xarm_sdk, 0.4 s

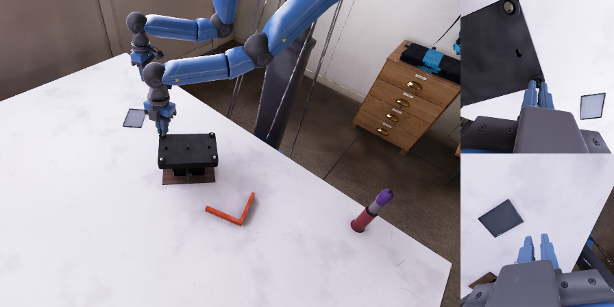R 367 -380 148, 0 0 -100, -93 -36 0, 15. L 511 -107 130, 0 0 -100, 32 -95 0, 7. Base. Camera 935 495 835, -54 -38 -75, -65 75 9
right.set_servo_cartesian([367.1, -379.9, 147.5, 179.8, 0.2, -68.9])
right.set_gripper_position(139)
left.set_servo_cartesian([511.4, -107.3, 129.5, -179.9, -0.1, 18.9])
left.set_gripper_position(63)
base.move(0.0, 0.0, 0.0)

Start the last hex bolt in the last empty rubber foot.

right.set_servo_cartesian([367.1, -379.9, 147.4, 179.8, 0.2, -69.0])
left.set_servo_cartesian([512.0, -108.8, 127.9, -179.8, -0.1, 34.1])
left.set_gripper_position(0)
base.move(0.0, -0.1, 0.0)
